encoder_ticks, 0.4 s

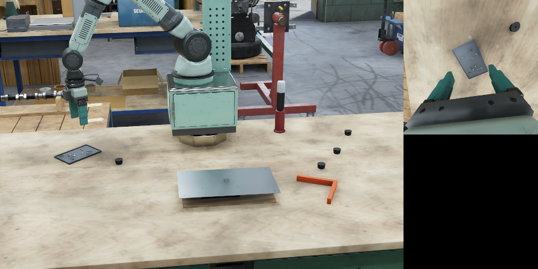R joints 75 39 -4 114 5 27 -20, 92 -461 144, 0 0 -100, 89 45 0, 80. Camera 2013 -197 838, -92 9 -38, 10 99 -2
2899,2496,2004,3342,2108,2357,1823,80

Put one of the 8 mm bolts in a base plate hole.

2896,2596,2022,3290,2097,2309,1796,30
